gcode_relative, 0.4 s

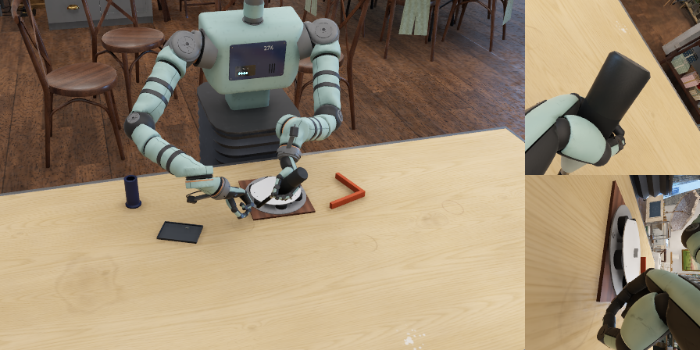R 547 -149 28, 44 37 -82, -65 76 0, 0, tips 15 33 90, 16 43 91, 6 36 59. L 666 -108 177, 52 -83 -22, -51 -50 70, 0, tips 15 -41 101, 19 -50 104, 5 -38 101. Base. Camera 1899 -516 1050, -81 24 -53, 28 96 2

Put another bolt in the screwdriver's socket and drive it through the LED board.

T1 G91 G1 X-0.3 Y-0.3 Z-0.1
T2 G91 G1 X3.0 Y2.5 Z5.6
